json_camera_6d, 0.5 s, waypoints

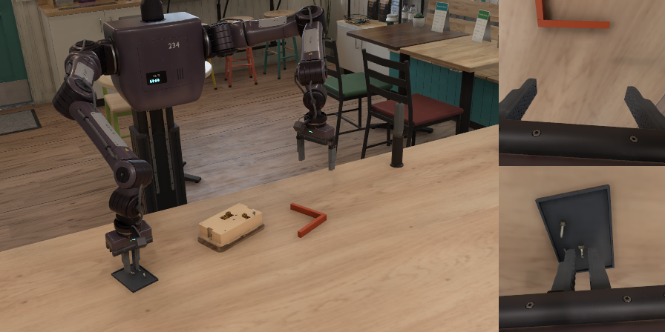R -314 266 1574, -5 84 54, -81 28 -51, 14. L 208 -15 1836, 6 91 41, -70 -25 66, 109. Base. Camera 1662, -5 -91 -41
{"right": {"position": [-0.314, 0.266, 1.574], "rotation": [0.586, 0.458, -0.668, -0.809, 0.284, -0.515], "gripper": 0.014}, "left": {"position": [0.208, -0.015, 1.836], "rotation": [-0.708, 0.331, -0.624, -0.704, -0.251, 0.665], "gripper": 0.109}, "base": [0.000, 0.000, 0.000]}

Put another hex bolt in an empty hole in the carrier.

{"right": {"position": [-0.314, 0.279, 1.580], "rotation": [0.596, 0.454, -0.662, -0.801, 0.288, -0.525], "gripper": 0.014}, "left": {"position": [0.208, -0.015, 1.836], "rotation": [-0.707, 0.333, -0.623, -0.704, -0.252, 0.664], "gripper": 0.109}, "base": [0.000, 0.000, 0.000]}
